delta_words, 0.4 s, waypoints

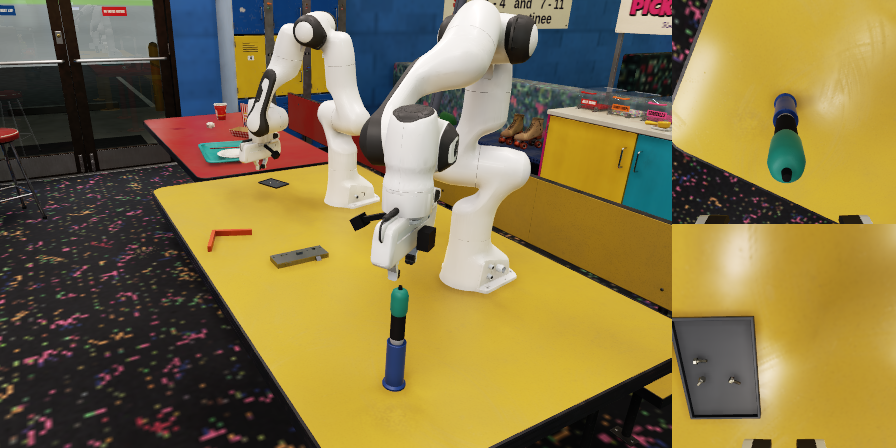R -308 616 2099, 0 100 0, -65 0 -76, 14. L 128 435 851, 0 100 0, 52 0 85, 60. Camera 711, 0 39 92, 100 -1 0

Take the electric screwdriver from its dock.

R right 43 up 1 away 54 ccw 9 L right 0
